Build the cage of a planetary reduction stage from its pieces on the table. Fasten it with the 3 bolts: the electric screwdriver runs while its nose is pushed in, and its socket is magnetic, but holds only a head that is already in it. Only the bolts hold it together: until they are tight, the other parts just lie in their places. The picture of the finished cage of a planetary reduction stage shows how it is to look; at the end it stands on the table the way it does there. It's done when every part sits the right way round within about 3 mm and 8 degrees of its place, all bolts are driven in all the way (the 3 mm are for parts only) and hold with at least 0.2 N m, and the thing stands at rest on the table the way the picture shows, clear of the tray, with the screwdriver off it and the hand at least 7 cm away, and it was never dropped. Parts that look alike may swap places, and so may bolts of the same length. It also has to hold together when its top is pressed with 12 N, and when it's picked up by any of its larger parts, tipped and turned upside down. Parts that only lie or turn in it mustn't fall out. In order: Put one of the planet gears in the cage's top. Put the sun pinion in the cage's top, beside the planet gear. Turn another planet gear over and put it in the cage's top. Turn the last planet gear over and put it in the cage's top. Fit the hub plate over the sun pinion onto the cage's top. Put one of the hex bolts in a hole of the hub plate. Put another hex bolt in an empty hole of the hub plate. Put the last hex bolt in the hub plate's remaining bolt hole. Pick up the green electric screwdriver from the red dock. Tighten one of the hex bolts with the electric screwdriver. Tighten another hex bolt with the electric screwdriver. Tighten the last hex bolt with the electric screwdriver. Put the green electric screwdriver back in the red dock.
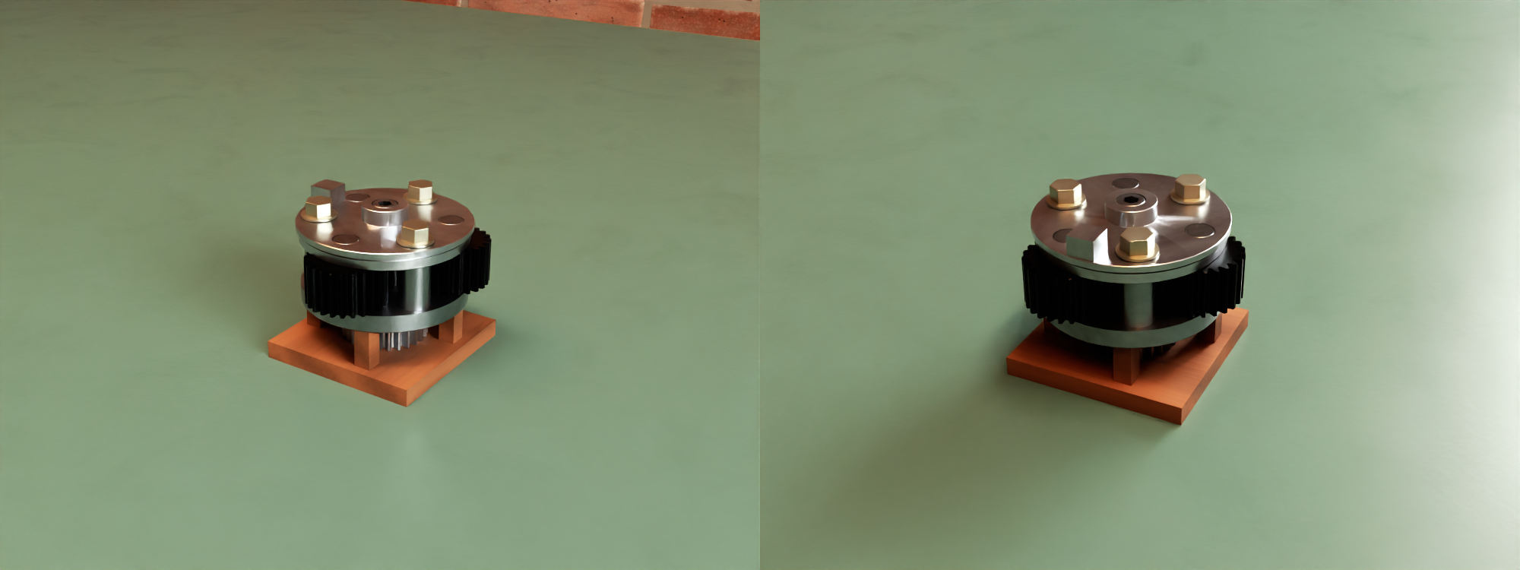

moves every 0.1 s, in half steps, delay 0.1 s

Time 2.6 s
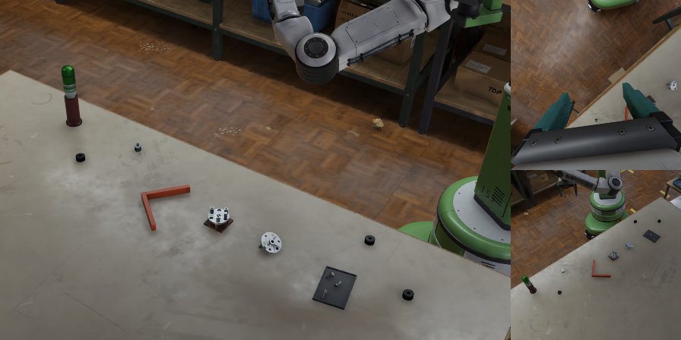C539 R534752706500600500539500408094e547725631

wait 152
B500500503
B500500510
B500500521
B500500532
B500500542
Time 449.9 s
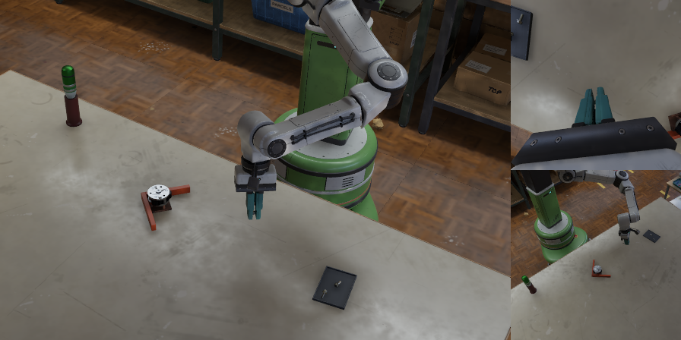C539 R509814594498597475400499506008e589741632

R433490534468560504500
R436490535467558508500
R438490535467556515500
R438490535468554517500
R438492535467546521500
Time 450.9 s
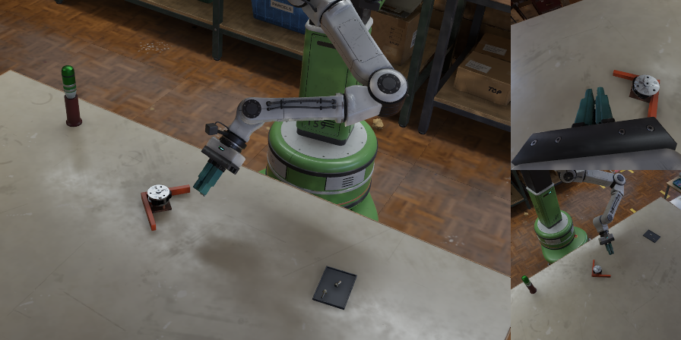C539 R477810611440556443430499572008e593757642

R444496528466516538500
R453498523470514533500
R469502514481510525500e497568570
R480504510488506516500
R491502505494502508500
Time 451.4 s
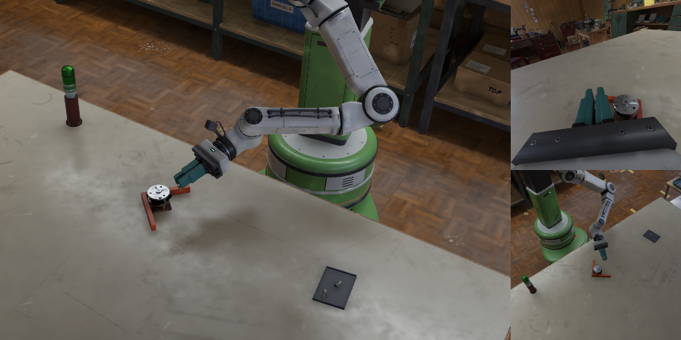C539 R466810616423525441439499579008e593777660

hold
R500500500500500500500
hold
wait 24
R495502504
R486506509
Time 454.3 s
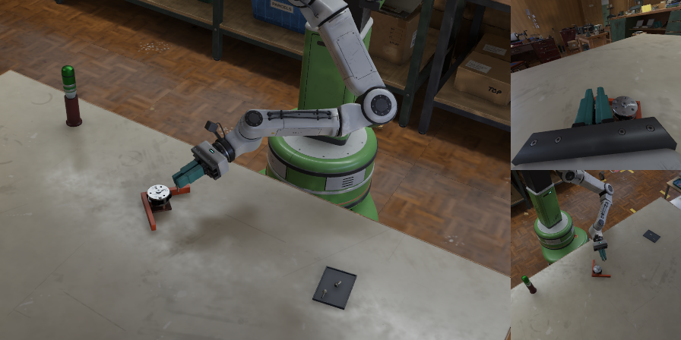C539 R465810617423524441439499579008e593778661

R473514515
R464520518
R464522518
R471520515499500498500
R483518507
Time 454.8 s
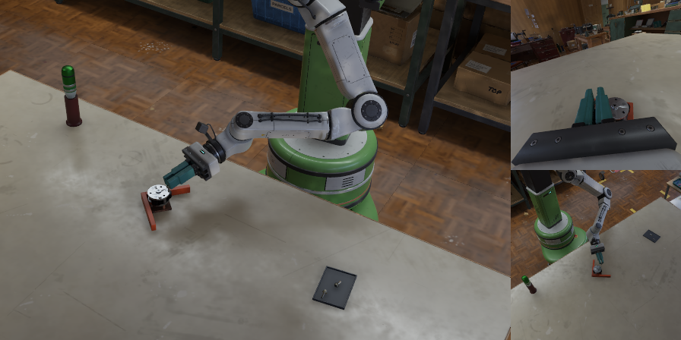C539 R457815621423524441439500579008e586784662

R492512502
R498506501
hold
hold
hold
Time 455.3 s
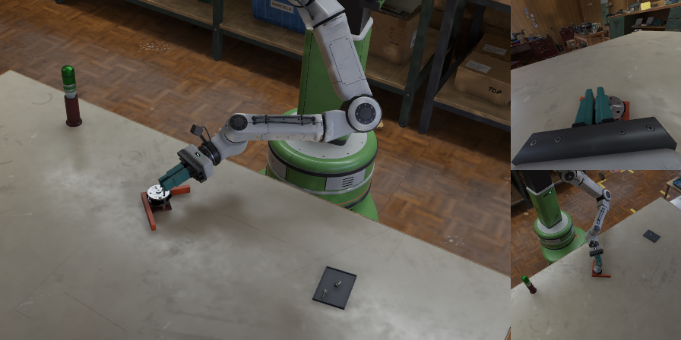C539 R456817621423524441439500579008e584785663

hold
hold
R500502500
R500506500
R500508500
R500506500501500502500
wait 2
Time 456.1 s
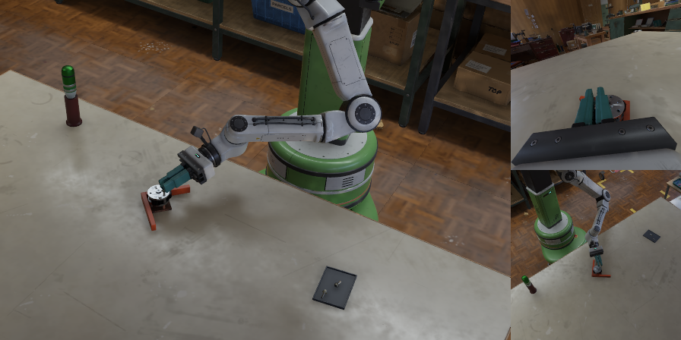C539 R456818621423523441439500579008e584786664

R500504500
R500506500
R500508500
R500500500
hold
hold
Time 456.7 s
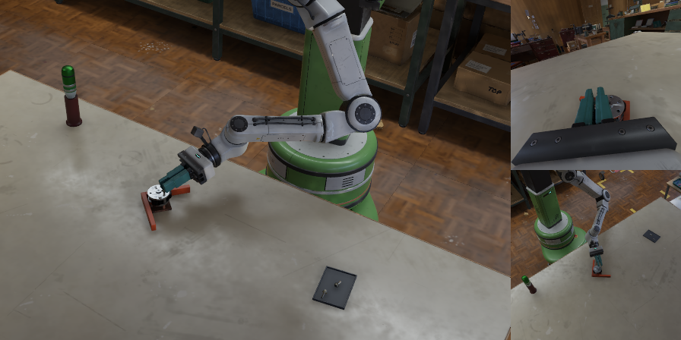C539 R456818621423524441439500579008e584785664

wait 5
R498500501
R497502499
R499500498
hold
R502500499
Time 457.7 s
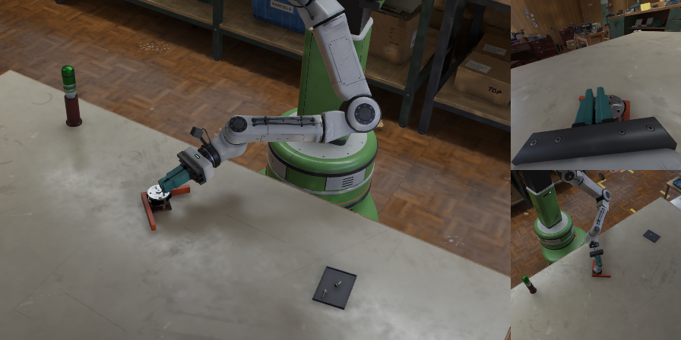C539 R456818621423524441439499579008e584785663

R504502499
hold
R504502501
hold
R503500501499500498500
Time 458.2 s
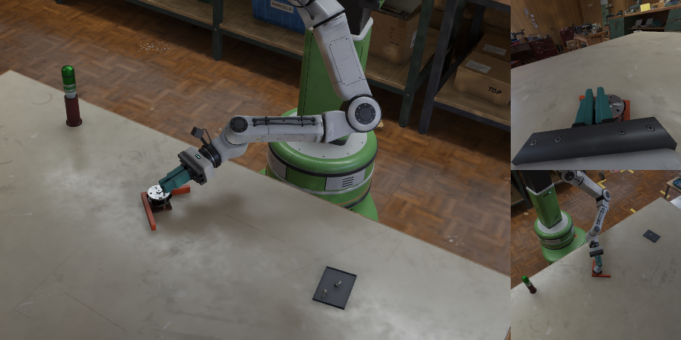C539 R457818621423524441439499579008e585785664

R501500504
R499500504
R499502503
R497502503
hold
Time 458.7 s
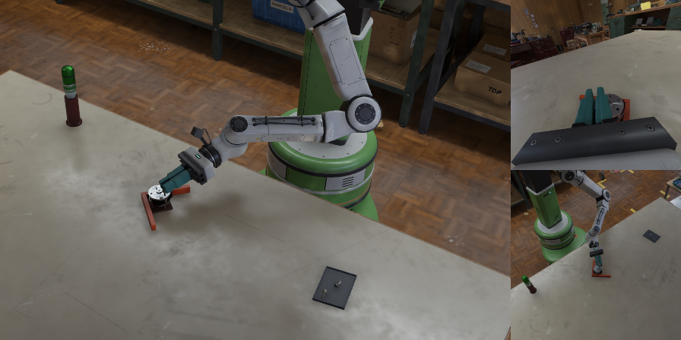C539 R457819621423524441439500579008e584786664

R496500501
R496502499
hold
R497500499
hold
R500500500
hold
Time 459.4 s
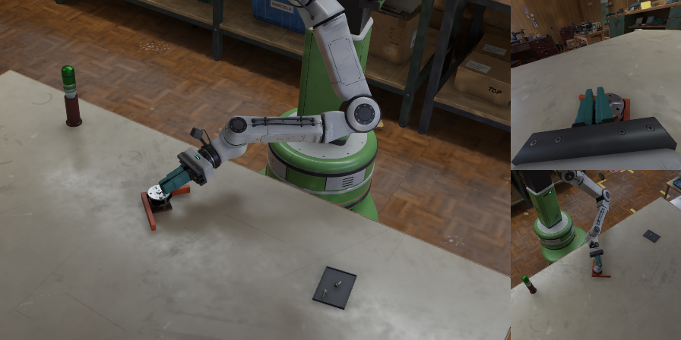C539 R456819621423524441439500579008e584785664

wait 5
R500500500
R500502500
R500506500
R501508502
R500506500
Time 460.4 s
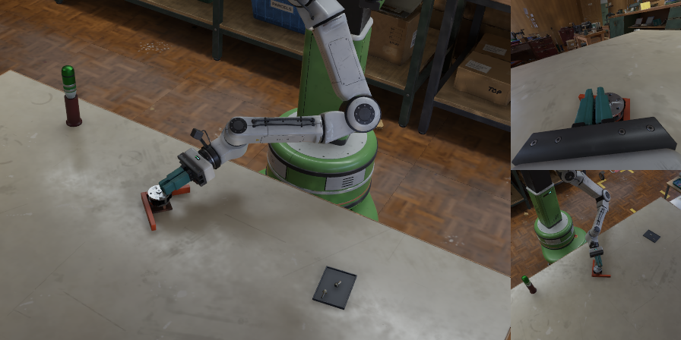C539 R456820621423524441439500579008e584786664

R498504501
R498504501
hold
hold
hold
R500500500500500500500
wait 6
R498500501500500500514
R498500501500500500506
hold
hold
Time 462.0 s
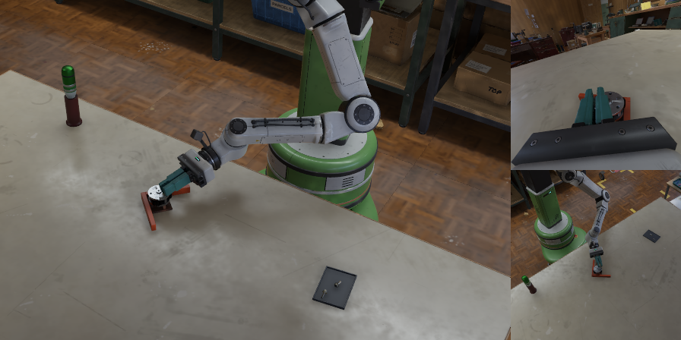C539 R456821621423524441439500579008e584786665

hold
hold
hold
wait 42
R501496502
R503490501
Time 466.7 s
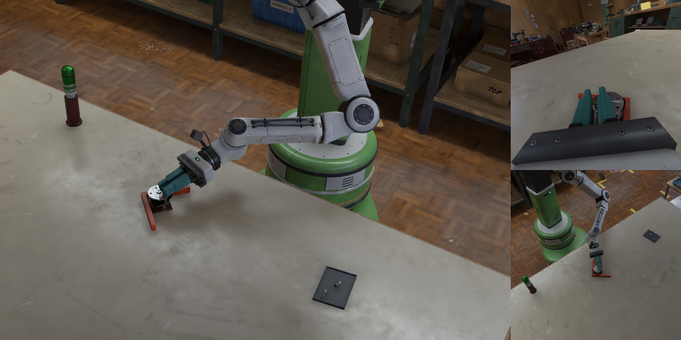C539 R456820621423524441439500579014e584786665

R503482501503500497500
R505474503508500491500
R503472503513500483500
R503476501522500472500
R500480500528500462500
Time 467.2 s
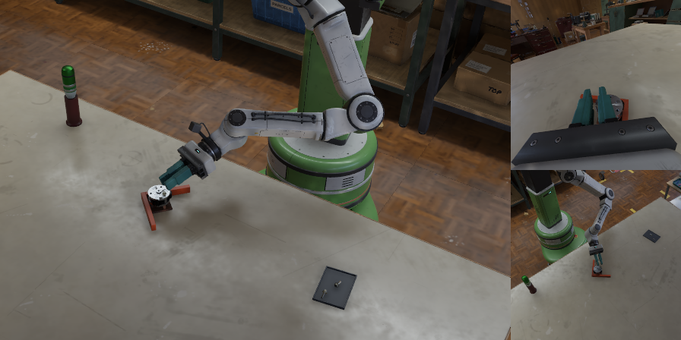C539 R457815621427539444439500579014e583776651

R501484502532500456500e448408395
R501486502533500454500
R500486500535500453500
R500486500535500453500
R500490500535500453500
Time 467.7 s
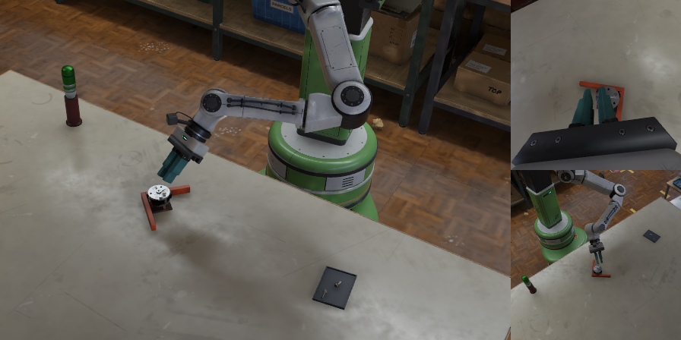C539 R458811622451578462439501579014e567752627

R500490500536500455500e421442464
R500490500536500455500
R500490500534500456500
R498492501531500459500
R498492501526500464500
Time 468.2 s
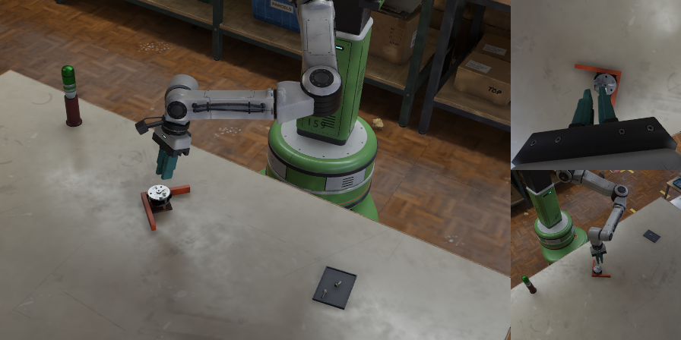C539 R457809622487599489439501579014e547740621

R501494502519500475500
R500496500512500484500
R500498500
hold
hold
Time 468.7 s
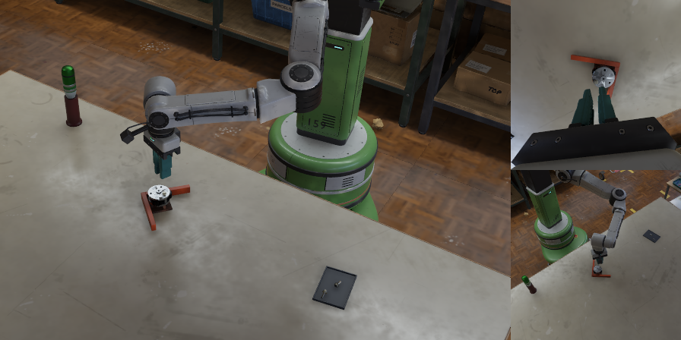C539 R457808622500600499440501580014e539738620

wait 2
B501502500
R500500500502500499500 B504509500
B509519500
B514529500
B518538500
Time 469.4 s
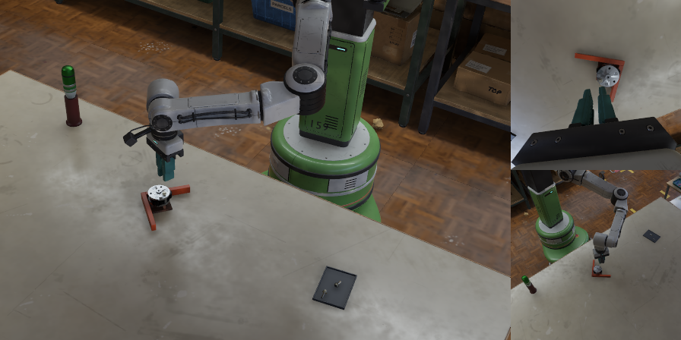C539 R462808617501600500439501580014e545738614

B522546500
B525552501
B527556501
B528558500
B528558500
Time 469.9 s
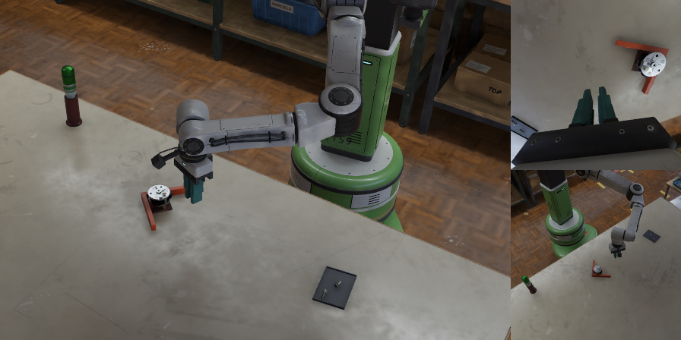C539 R482808594501600500439501580014e566738591

B526555501
B524551500
B521544500
B517535501
B512526500
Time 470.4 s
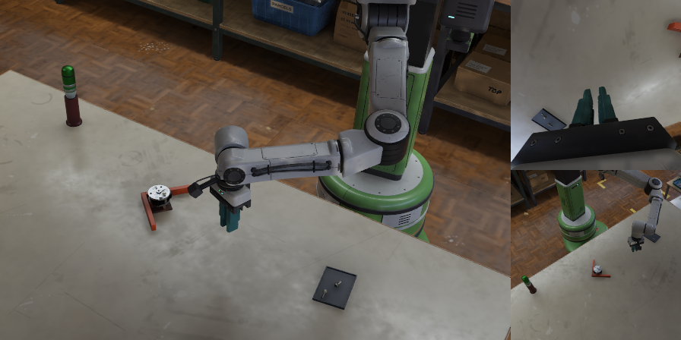C539 R503808572500600500439500579014e586738570

B507516500
hold
hold
hold
hold
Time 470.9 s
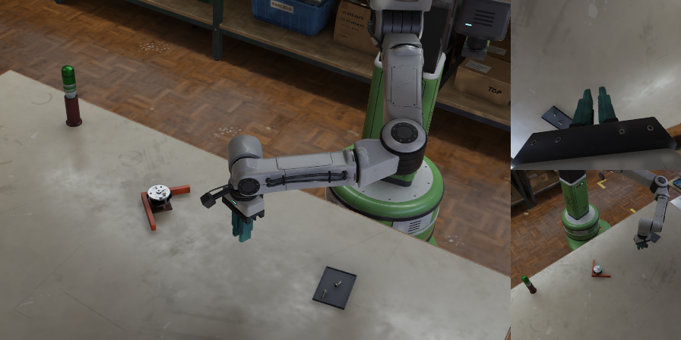C539 R507808567500600500439500579014e589738566

hold
hold
hold
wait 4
R500500500500500500516
R510502499500498500500
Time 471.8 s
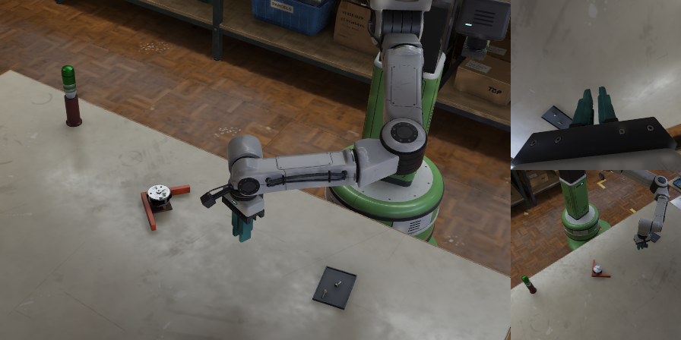C539 R507808567500600500439501579014e589738566

R523504495500496500500
R547510489500492500500
R567516485500490500500
R585522477500488500500
R593526475500486500500e589510509
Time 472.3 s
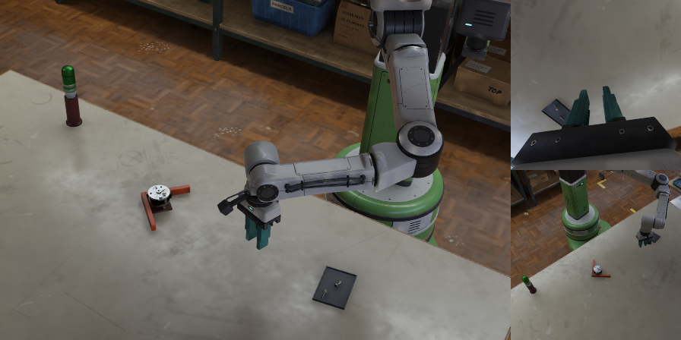C539 R521811564500600500434501575030e602741567

R596530473500484500500
R595532476500484500500
R593536477500486500500
R592540479500486500500
R588542478500486500500e570512530
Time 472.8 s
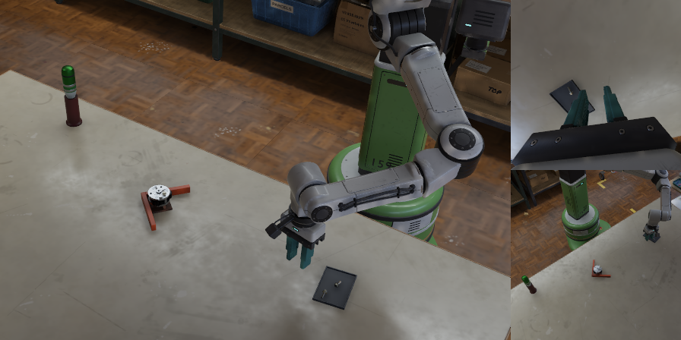C539 R545820557500600499424500565030e625745573

R584544480500486500500
R572542481500488500500
R557538488500490500500
R534530493
R516520497500498500500
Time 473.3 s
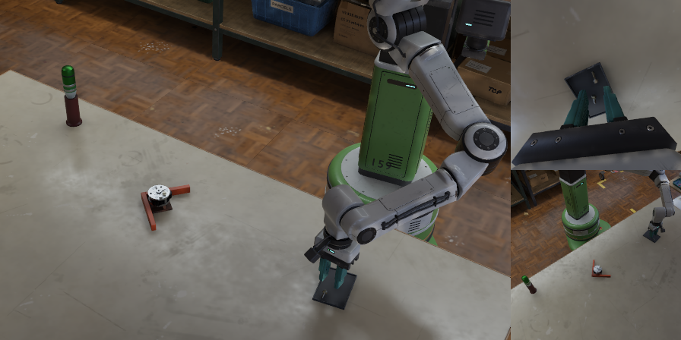C539 R562831554500600499418500558030e637749580

R504510499
hold
R500500500
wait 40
R500500500500502500485
R501504502500508500500
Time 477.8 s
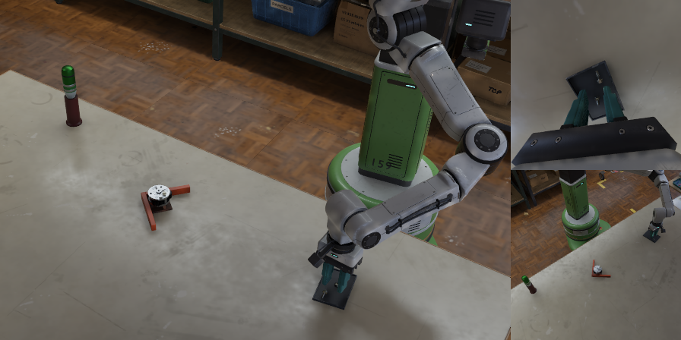C539 R563832553500600500418500558030e637749581

R499506503500512500500
R499508503
R500510500500504500500
R500510500
R500510500
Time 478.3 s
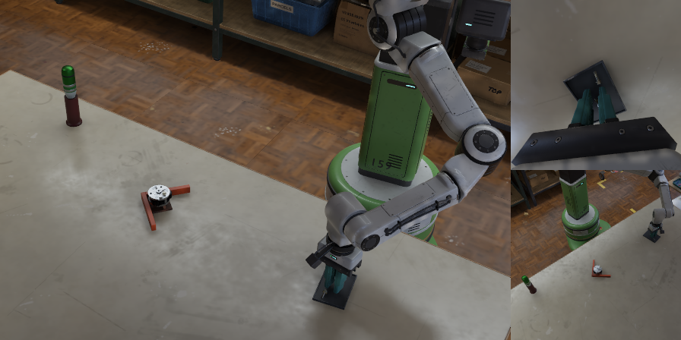C539 R563835554500600500422500563015e637750581

R498510501
R498510501
R498510501
R500508500
R500500500
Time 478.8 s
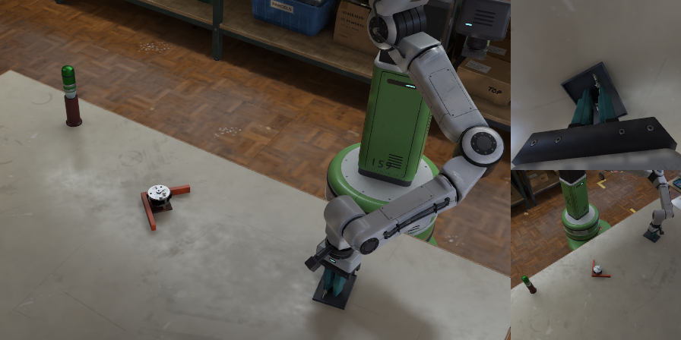C539 R562837554500600500422500563015e636751581

hold
hold
hold
hold
hold
hold
R500500500500500500485
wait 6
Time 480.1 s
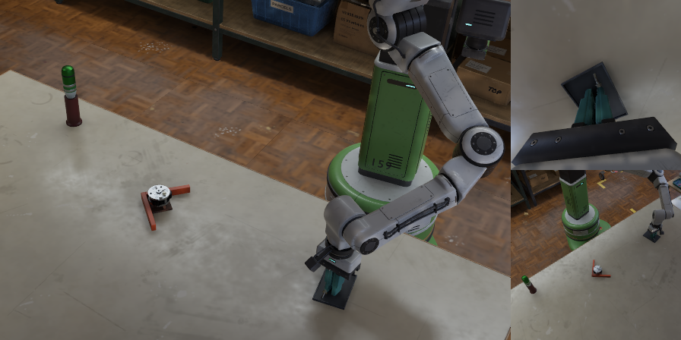C539 R562837554500600500422500563008e636751581

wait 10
R500496500
R501488502
R497478503
R488470508497500503500
R474464517492502507500
R459464528487504511500
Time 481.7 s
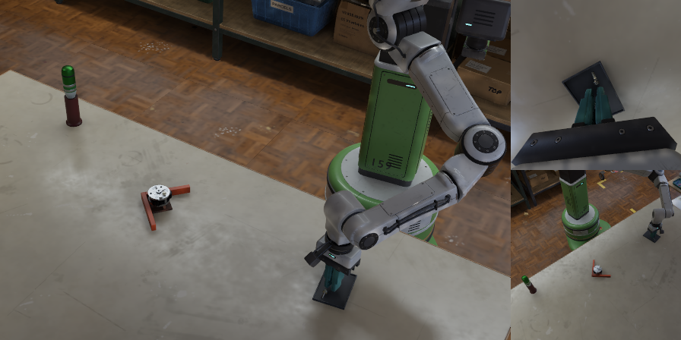C539 R561832555498600498422500563008e637749580

R445466537483504514500
R436472543482504516500
R431474547481504519500
R429474546481504519500
R428474544479506519500
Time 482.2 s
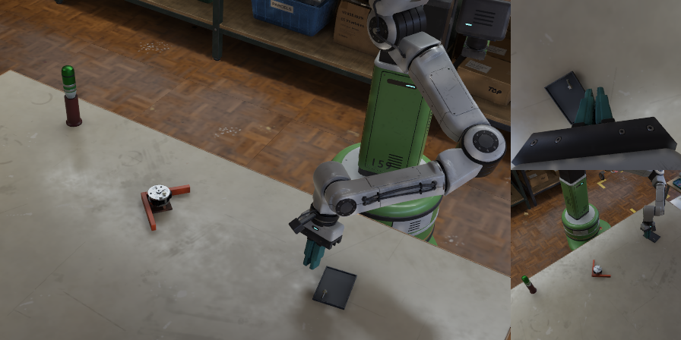C539 R545824565484597483425499566008e635751580

R428478544479506519500
R429480546479504519500
R431482547481504519500
R431480547481506519500
R431482547479506519500e456540506
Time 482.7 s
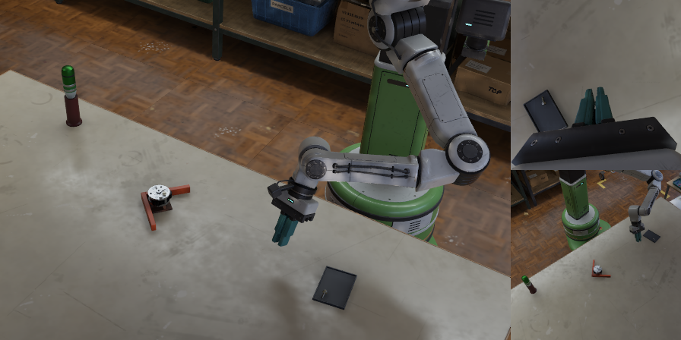C539 R527819577467588467428499569008e626758580

R431484547479504519500
R430484545481504519500
R430484543481504521500e450540514
R430486545481506521500
R430488545481506521500
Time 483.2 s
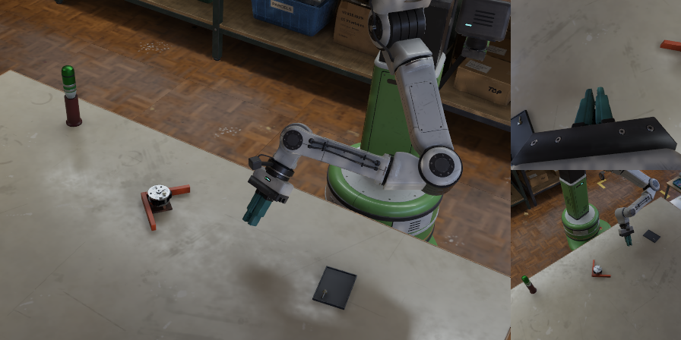C539 R506814590450572453431499573008e612769582

R429488546481504521500e445542524
R428490544479504521500
R430490545479506521500
R433492547481506521500
R436494548483504520500e450538535
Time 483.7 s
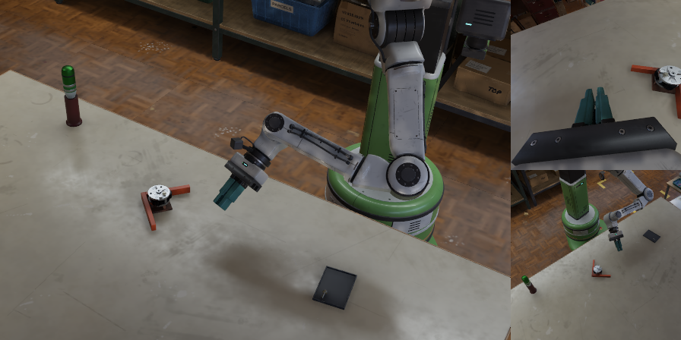C539 R490812600437555445434500575008e597778589

R435496546482504523500
R432496545482506523500
R434496542483506520500
R439496538485504519500
R450496533487504517500
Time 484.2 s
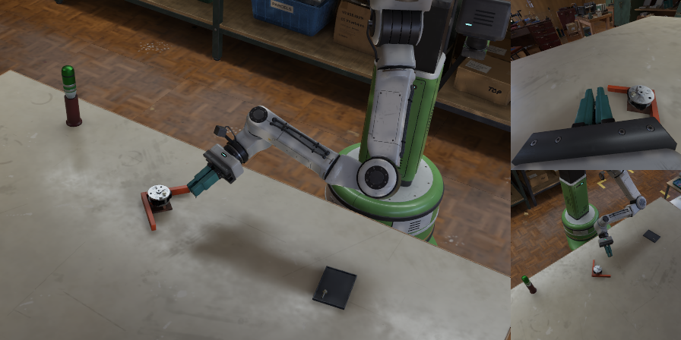C539 R472811612426534441437500578008e584786598

R466498524491504511500
R479500513494502506500
hold
hold
hold
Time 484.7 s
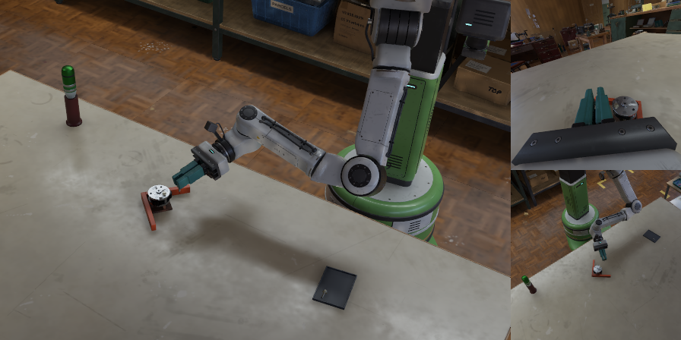C539 R466810616423524441439500579008e580788601

hold
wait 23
R492500502
R485502505e492508513
R470504510
R456506514
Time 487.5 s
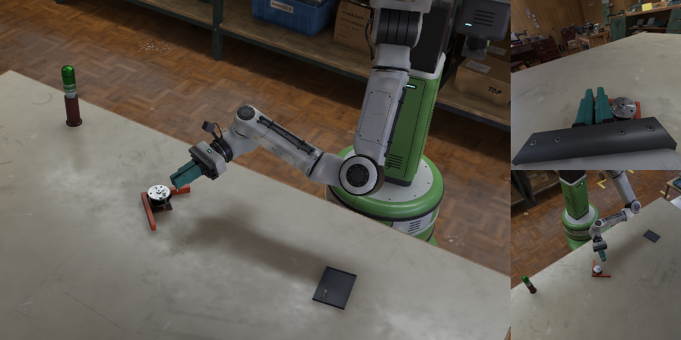C539 R462811617423524441439500579008e578789604

R445506520
R441506519
R446508515
R456514514
R474520510
